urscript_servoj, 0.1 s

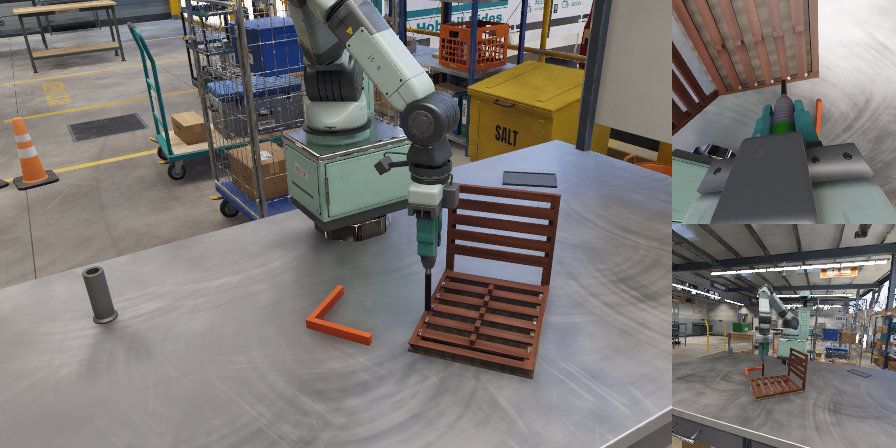R joints 40 45 43 111 -45 42 -8, 451 -94 174, 0 0 -100, 62 -79 0, 30. Camera 1164 -625 656, -80 40 -44, 47 88 -6
servoj([0.7014, 0.7912, 0.7487, 1.9315, -0.7934, 0.7383, -0.1455])
rq_move(174)

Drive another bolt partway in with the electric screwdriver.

servoj([0.7042, 0.7953, 0.7501, 1.9192, -0.7903, 0.7466, -0.1556])
rq_move(255)
